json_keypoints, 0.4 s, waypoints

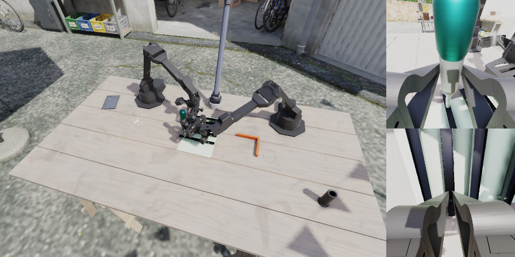R 196 -92 792, 0 0 -100, 100 0 0, 5. L 344 -106 903, -33 -91 -26, -94 34 0, 29. Camera 1066 196 1683, -64 -22 -73, -29 96 -3
{"right": {"points": [196.5, -91.5, 911.8, 183.7, -91.5, 791.8, 209.0, -91.5, 791.8]}, "left": {"points": [383.5, 2.8, 934.1, 321.3, -98.1, 903.3, 367.4, -114.6, 903.4]}}

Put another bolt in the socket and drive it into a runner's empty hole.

{"right": {"points": [196.7, -92.5, 912.0, 183.6, -91.7, 792.1, 209.2, -91.8, 792.0]}, "left": {"points": [383.5, 2.7, 934.8, 326.1, -99.7, 903.3, 362.8, -112.8, 903.2]}}
